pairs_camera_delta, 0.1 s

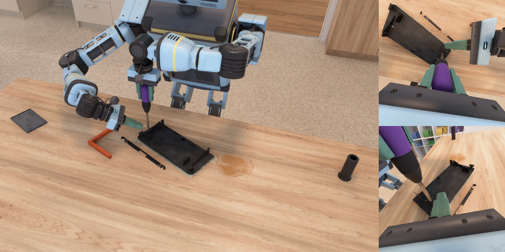R -196 0 1286, 87 36 34, 6 62 -78, 0. L -165 -111 1248, -2 76 65, -95 -21 22, 34. Base. Camera 942, 1 -76 -65

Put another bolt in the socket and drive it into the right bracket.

R: position x=+39 y=+17 z=+12 rotation rx=+0.8 ry=-12.7 rz=-7.9 | L: position x=+0 y=+11 z=+16 rotation rx=-0.3 ry=+0.3 rz=-0.6 grip=-9 | base forward=+0 left=+0 turn_left=+0.0
